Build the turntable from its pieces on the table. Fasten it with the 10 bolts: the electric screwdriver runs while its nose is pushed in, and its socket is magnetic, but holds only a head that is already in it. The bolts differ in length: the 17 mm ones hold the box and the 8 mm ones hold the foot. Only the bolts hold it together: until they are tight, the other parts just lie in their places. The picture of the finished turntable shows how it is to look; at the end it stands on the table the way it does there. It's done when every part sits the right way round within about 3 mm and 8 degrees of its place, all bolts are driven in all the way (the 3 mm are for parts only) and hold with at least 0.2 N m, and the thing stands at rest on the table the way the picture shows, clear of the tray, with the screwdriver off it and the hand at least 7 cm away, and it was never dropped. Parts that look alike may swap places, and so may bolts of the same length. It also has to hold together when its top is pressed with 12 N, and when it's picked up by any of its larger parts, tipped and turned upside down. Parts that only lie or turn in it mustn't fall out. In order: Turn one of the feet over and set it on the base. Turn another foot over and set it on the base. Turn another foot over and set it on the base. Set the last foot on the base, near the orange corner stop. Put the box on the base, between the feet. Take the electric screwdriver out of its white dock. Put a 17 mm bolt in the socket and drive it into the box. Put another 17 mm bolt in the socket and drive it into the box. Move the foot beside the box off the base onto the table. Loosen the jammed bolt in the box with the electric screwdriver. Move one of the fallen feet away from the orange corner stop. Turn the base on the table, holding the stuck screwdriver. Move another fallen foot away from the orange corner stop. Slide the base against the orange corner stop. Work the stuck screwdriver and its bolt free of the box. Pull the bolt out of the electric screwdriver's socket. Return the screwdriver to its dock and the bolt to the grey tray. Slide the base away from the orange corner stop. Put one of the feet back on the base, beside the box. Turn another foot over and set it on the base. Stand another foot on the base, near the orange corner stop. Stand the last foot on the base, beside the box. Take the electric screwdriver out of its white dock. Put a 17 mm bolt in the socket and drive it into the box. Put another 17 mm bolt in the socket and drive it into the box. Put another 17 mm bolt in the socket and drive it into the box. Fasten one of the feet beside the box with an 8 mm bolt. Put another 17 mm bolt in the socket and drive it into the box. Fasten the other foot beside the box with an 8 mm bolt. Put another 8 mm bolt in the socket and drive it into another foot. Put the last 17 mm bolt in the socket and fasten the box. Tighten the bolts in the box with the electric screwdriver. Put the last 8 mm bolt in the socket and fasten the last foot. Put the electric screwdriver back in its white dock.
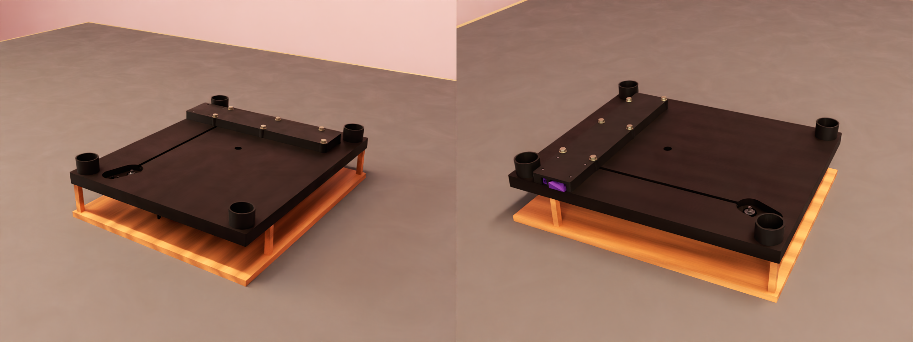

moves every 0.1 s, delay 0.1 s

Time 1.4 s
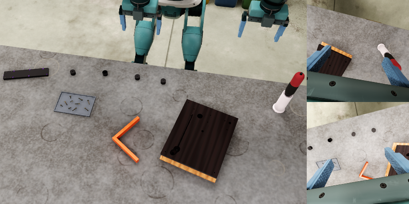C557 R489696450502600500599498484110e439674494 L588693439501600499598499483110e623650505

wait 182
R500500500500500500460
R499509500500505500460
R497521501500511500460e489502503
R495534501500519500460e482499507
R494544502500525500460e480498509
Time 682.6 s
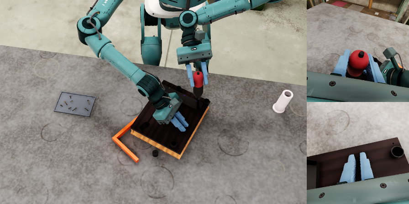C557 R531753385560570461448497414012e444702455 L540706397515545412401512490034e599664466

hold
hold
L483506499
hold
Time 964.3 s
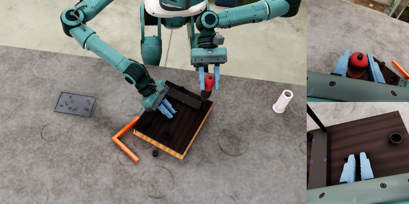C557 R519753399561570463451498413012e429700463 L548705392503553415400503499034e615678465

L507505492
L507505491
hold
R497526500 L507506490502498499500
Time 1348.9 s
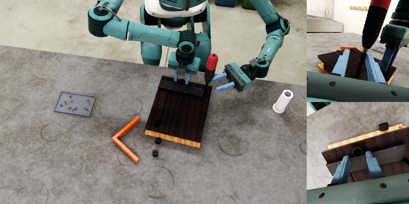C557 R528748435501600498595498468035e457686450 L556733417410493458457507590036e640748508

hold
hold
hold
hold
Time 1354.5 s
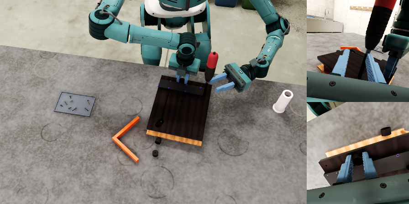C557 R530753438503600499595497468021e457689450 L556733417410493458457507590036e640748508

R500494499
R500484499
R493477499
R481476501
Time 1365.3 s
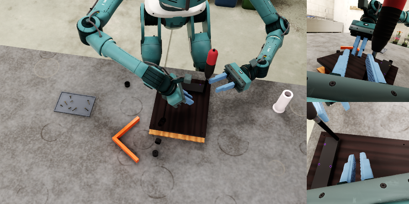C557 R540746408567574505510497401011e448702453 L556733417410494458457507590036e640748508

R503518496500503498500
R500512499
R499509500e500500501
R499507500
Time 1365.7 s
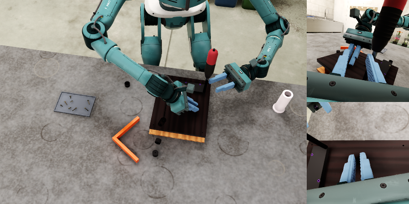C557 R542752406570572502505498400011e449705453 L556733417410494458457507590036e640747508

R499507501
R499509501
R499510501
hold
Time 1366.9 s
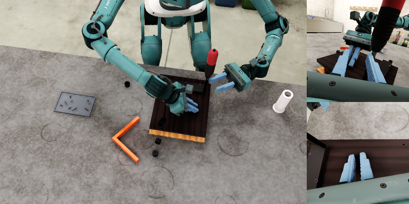C557 R541753406571571502505497400011e449705453 L556733417410493458457507590036e639747508

hold
hold
hold
hold
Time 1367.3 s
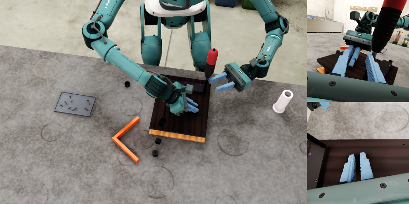C557 R541753406571571502505497400011e449705453 L556733417410493458457507590036e639747508

hold
hold
hold
hold
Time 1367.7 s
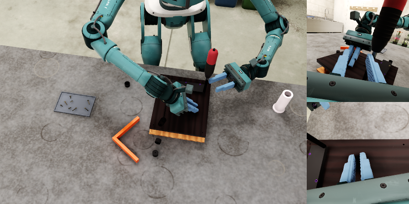C557 R541753406571571502505497400011e449705453 L556733417410493458457507590036e639747508

hold
hold
hold
hold
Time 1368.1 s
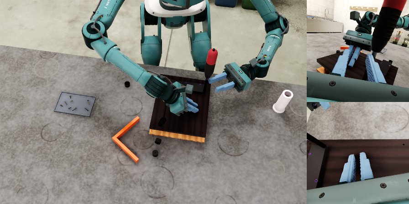C557 R541753406571571502505497400011e449705453 L556733417410493458457507590036e639747508

hold
hold
hold
hold
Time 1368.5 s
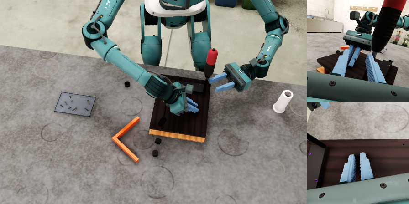C557 R541753406571571502505497400011e449705453 L556733417410493458457507590036e639747508

hold
hold
hold
hold
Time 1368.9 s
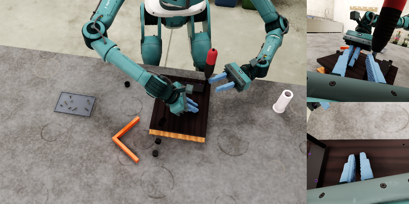C557 R541753406571571502505497400011e449705453 L556733417410493458457507590036e639747508

hold
hold
hold
hold
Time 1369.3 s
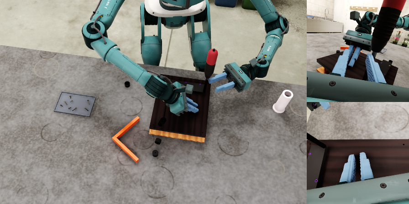C557 R541753406571571502505497400011e449705453 L556733417410493458457507590036e639747508

hold
hold
hold
hold
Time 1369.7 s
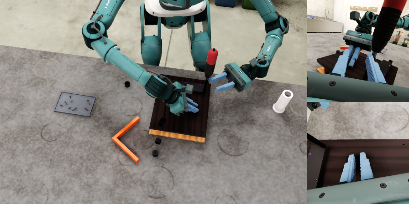C557 R541753406571571502505497400011e449705453 L556733417410493458457507590036e639747508

hold
hold
hold
hold
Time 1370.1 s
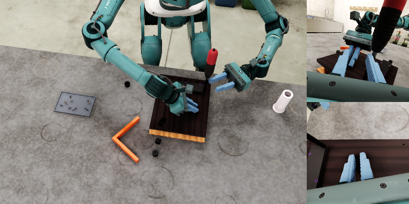C557 R541753406571571502505497400011e449705453 L556733417410493458457507590036e639747508

hold
hold
hold
hold
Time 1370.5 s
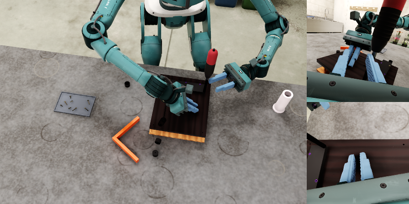C557 R541753406571571502505497400011e449705453 L556733417410493458457507590036e639747508

hold
hold
hold
hold
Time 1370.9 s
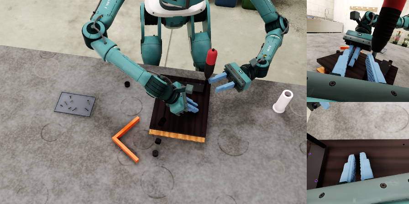C557 R541753406571571502505497400011e449705453 L556733417410493458457507590036e639747508

hold
hold
L509502503
L520503509501500501474
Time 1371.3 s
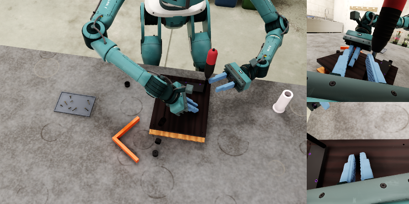C557 R541753406571571502505497400011e449705453 L556733417410493458457507590036e640747509

L523504513509501503500
L517506514520502506500
L507507511528502508500
L496507507531502509500
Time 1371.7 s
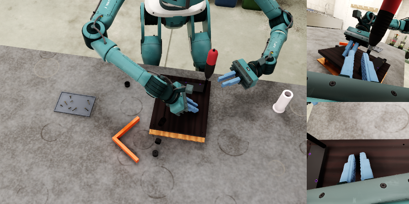C557 R541753406571571502505497400011e449705453 L565735422409497458459486590010e647742515

L492506505532502509500
L492506505532502509500
L492506506532502509500
L491506506532502509500
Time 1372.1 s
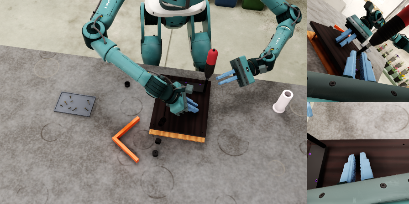C557 R541753406571571502505497400011e449705453 L562738425408504461466440572010e652735512

L491506506532502509500
L491506507532503508500
L491505506532503508500
L491506505532502509500
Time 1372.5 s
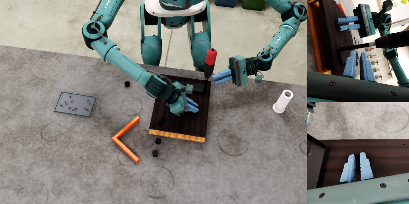C557 R541753406571571502505497400011e449705453 L558741428406509467477412541010e653730509

L491506506532502509500
L491505506532502509500
L488504504526502507500
L483504501520502505500
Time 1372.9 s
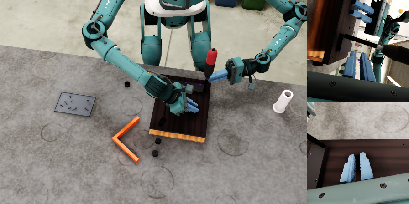C557 R541753406571571502505497400011e449705453 L554744431404511475490401495010e653727505

L480504498512501503500
L479504496505500501500
L479504495
L481503496e491502487
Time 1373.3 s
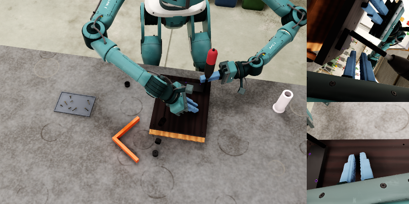C557 R541753406571571502505497400011e449705453 L544746431403511479495403475010e648728497

L488502497
hold
L500501499
hold
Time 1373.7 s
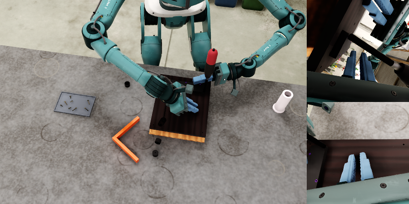C557 R541753406571571502505497400011e449705453 L540746430403511479495403475010e647729495

hold
hold
hold
hold
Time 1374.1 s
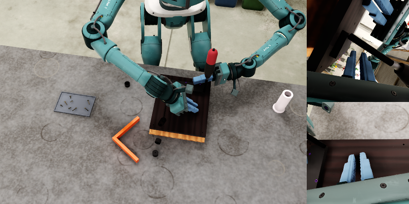C557 R541753406571571502505497400011e449705453 L540746430403511479494403475010e647729495

hold
hold
hold
hold
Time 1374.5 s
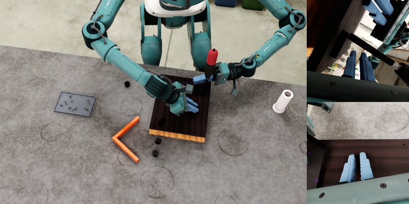C557 R541753406571571502505497400011e449705453 L540746430403511479494403475010e647729495

hold
hold
hold
hold
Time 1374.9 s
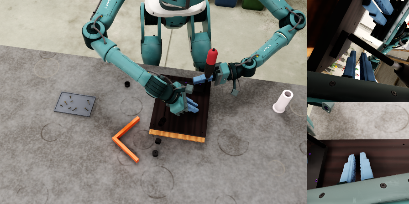C557 R541753406571571502505497400011e449705453 L540746430403511479494403475010e647729495

hold
hold
hold
hold
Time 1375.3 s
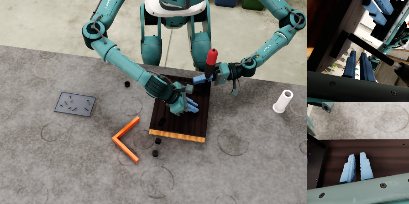C557 R541753406571571502505497400011e449705453 L540746430403511479494403475010e647729495

hold
hold
hold
hold
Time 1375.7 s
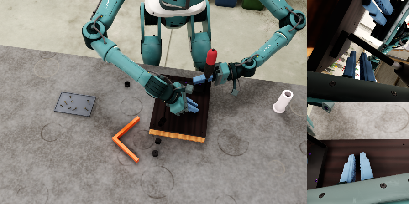C557 R541753406571571502505497400011e449705453 L540746430403511479494403475010e647729495

hold
hold
hold
hold
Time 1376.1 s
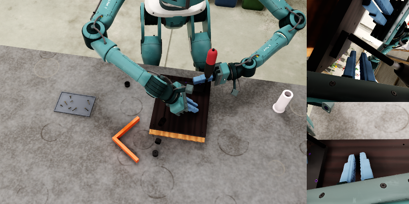C557 R541753406571571502505497400011e449705453 L540746430403511479494403475010e647729495

hold
hold
hold
hold
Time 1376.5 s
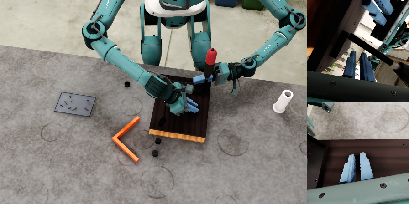C557 R541753406571571502505497400011e449705453 L540746430403511479494403475010e647729495

hold
hold
hold
hold
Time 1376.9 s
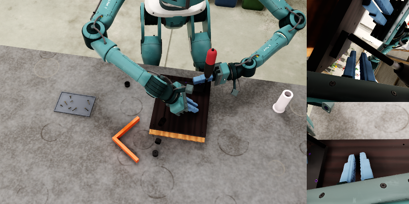C557 R541753406571571502505497400011e449705453 L540746430403511479494403475010e647729495

hold
hold
hold
hold
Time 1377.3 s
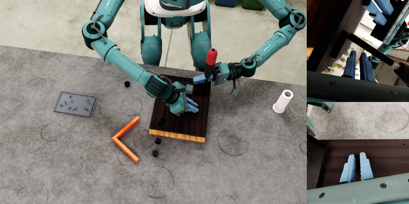C557 R541753406571571502505497400011e449705453 L540746430403511479494403475010e647729495

hold
hold
hold
hold
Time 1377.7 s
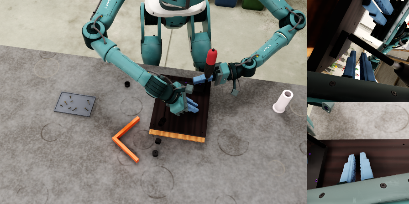C557 R541753406571571502505497400011e449705453 L540746430403511479494403475010e647729495

hold
hold
hold
hold
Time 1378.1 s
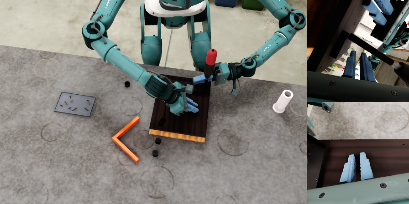C557 R541753406571571502505497400011e449705453 L540746430403511479494403475010e647729495

hold
hold
hold
hold
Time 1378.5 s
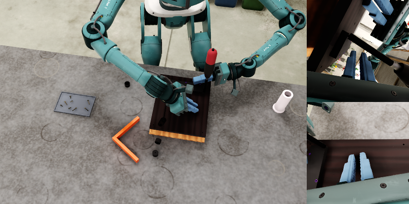C557 R541753406571571502505497400011e449705453 L540746430403511479494403475010e647729495

hold
hold
hold
hold
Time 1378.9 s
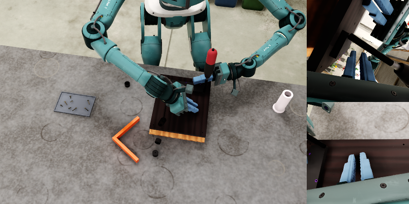C557 R541753406571571502505497400011e449705453 L540746430403511479494403475010e647729495

hold
hold
hold
hold
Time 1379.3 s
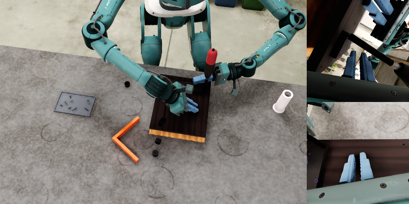C557 R541753406571571502505497400011e449705453 L540746430403511479494403475010e647729495

hold
hold
hold
L508500501
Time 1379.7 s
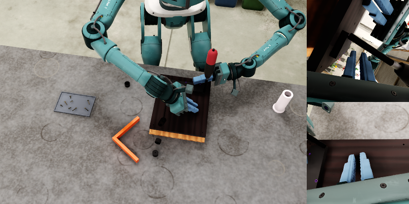C557 R541753406571571502505497400011e449705453 L540746430403511479494403475010e647729495

L518498503
L525497504
L526497505
L527497505499500500500
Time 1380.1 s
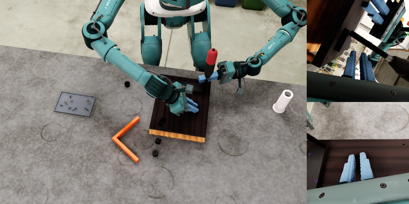C557 R541753406571571502505497400011e449705453 L548745432403511478494403475010e652726501

L526496505497500499540
L521491505492501494540
L516485504485502489540
L510482503479503486540
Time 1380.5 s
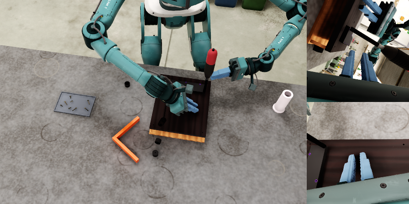C557 R541753406571571502505497400011e449705453 L559741434404515478488402485024e657720507

L506481503476503483534
L504480503475503482500
L504479502474503482500
L503480502475503483500
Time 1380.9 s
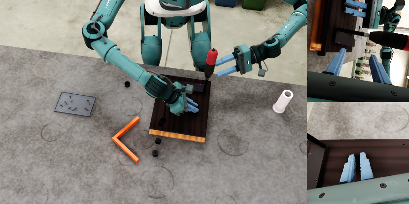C557 R541753406571571502505497400011e449705453 L562732436408530474464409521060e661711509

L503479502475503483500
L504480502475503482500
L504480502475503482500
L504480501475503483500
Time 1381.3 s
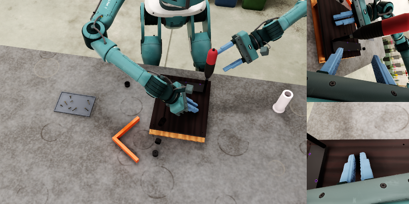C557 R541753406571571502505497400011e449705453 L563723437417542463444437554063e663703511

L504479501475503483500
L503478500475503483500
L502479499475502482500e501488501
L497485494478502485500
